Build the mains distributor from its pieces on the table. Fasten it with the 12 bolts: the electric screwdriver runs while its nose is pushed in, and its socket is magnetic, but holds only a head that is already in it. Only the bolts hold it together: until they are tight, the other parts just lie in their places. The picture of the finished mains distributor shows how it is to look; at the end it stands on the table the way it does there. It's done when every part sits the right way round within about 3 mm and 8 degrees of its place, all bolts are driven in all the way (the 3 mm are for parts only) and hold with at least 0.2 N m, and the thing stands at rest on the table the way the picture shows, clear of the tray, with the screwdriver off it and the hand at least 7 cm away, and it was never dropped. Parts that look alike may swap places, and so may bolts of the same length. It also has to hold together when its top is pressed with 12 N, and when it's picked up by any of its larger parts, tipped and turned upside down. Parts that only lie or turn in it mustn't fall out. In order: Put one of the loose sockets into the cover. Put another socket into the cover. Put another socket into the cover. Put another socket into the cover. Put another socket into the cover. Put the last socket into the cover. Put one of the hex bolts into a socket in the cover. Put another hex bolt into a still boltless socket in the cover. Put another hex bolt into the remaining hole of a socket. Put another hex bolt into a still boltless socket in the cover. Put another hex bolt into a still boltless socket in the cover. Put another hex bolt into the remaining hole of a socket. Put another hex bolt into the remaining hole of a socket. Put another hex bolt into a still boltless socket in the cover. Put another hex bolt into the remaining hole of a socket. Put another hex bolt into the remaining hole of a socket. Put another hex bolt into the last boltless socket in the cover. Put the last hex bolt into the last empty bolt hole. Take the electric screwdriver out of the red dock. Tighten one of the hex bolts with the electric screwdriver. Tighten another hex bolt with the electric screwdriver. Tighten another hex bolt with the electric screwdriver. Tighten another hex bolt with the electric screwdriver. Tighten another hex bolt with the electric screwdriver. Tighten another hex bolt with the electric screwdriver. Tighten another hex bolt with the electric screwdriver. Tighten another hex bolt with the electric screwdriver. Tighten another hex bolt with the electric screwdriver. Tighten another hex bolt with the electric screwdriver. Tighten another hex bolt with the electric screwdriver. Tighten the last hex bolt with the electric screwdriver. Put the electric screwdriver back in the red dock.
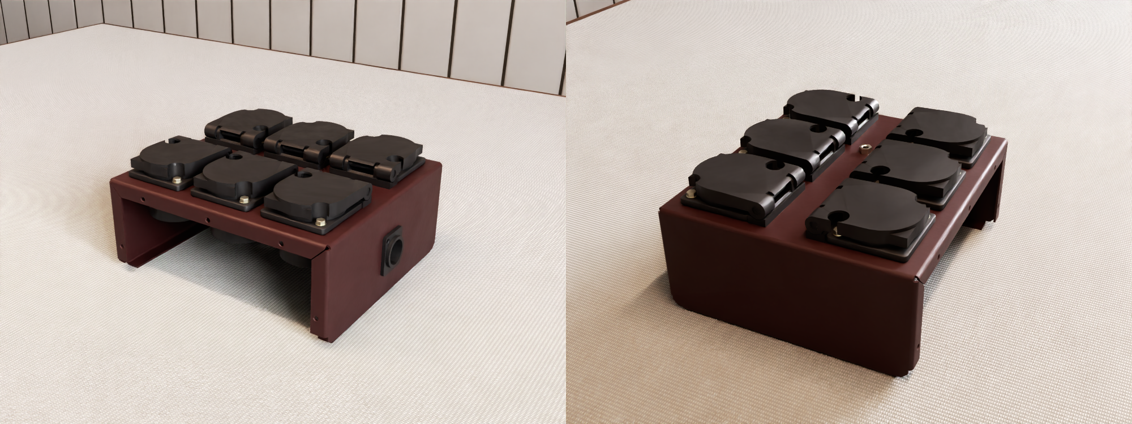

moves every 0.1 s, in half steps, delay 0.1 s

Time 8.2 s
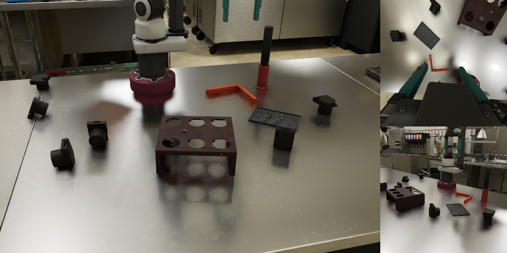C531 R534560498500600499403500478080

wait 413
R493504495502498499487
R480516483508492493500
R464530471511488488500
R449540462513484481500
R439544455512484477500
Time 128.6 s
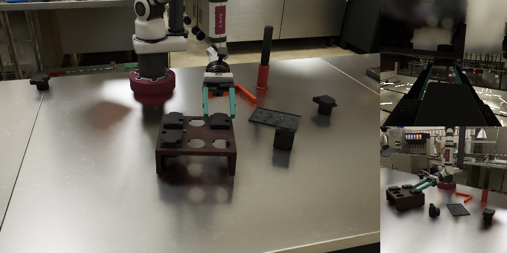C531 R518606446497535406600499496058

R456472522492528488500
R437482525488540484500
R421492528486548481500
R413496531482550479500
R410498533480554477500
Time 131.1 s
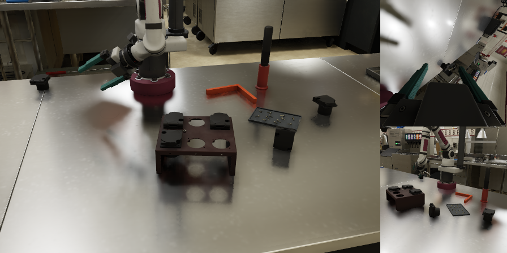C531 R419606500423557529437424482080

R441510545476552484500
R441510545476552484500
R440510544474552485500
R440510544473552487500
R439510545474552488500
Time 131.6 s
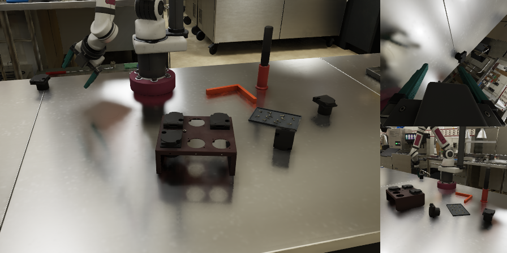C531 R402609514455577545430438536080

R439510545472550490500
R439510545471550491500
R437510547469550492500
R437512547471550494500
R434512546471550494500
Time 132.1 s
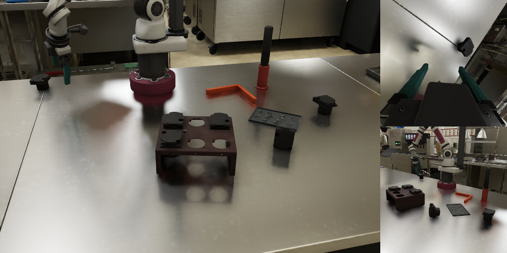C531 R387612525481591537449458575080

R434512546469550495500
R434510546468550496500
R435510544467548499500
R436510542467544499500
R445508537473536500500
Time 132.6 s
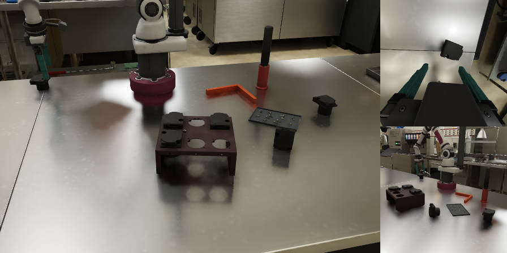C531 R371615537498599513488487598080

R457504530480528501500
R475502517489516502500
hold
hold
hold
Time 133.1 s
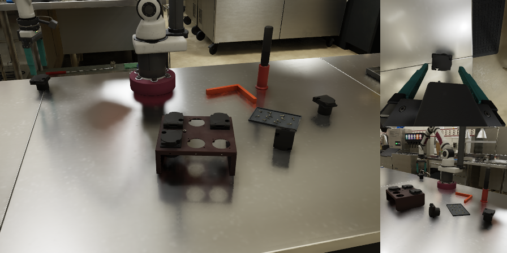C531 R364616542500600501505499600080

hold
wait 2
R499506498
R496522493499502498500
R496536490500502497492
R498538494
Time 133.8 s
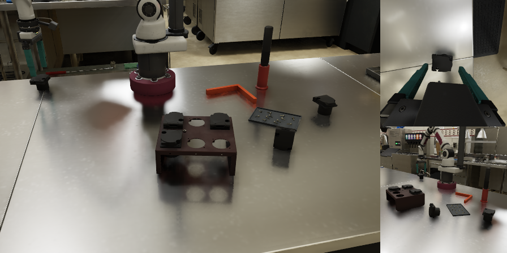C531 R363619541500600500505500600080

R502532499
R500524500
R500518500
hold
hold
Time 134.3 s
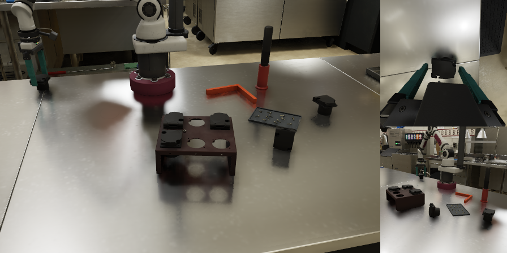C531 R363626541501600501505499600079

hold
R500500500500500500460
R500500500500500500460
R500500500500500500490
R500500500500500500490
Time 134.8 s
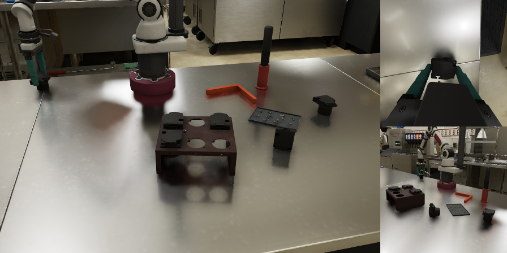C531 R363626541501600501505499600061

R500500500500500500490
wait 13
R502498499
R505488496
R509478492
R527470479500500497500
R544466465502500496500
R562472452503500495500
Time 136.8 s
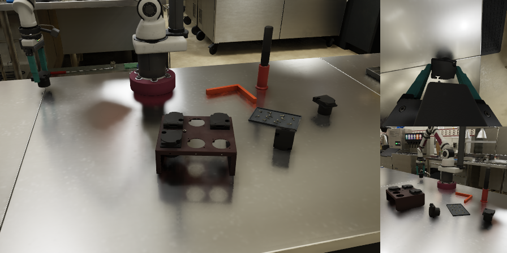C531 R369620537501600502505498600061

R576478442502500493500
R585480437502498493500
R588478434501498492500
R591478434501500492500
R592480436
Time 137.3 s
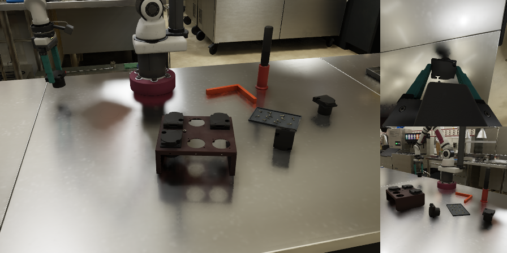C531 R393614518505600505505495600061

R592480436500500494500
R594480434499500493500
R597480435499500493500
R597482435
R597482435498500494500
